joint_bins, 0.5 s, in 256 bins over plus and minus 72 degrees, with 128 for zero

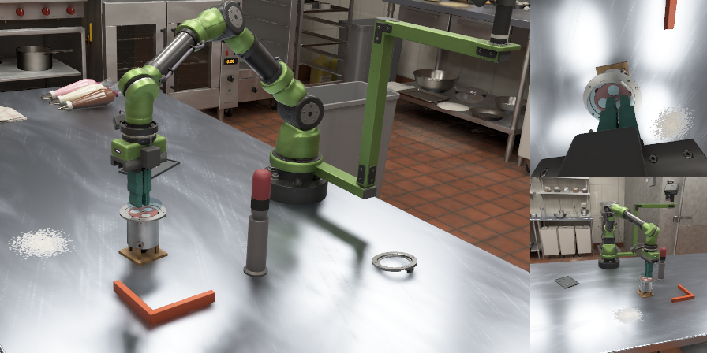R joints 8 42 35 77 -48 82 -93, 488 123 125, 0 0 -100, 99 16 0, 7. Camera 1037 1230 657, -57 -74 -36, -81 59 6

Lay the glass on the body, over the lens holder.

128 130 127 129 128 124 130 0
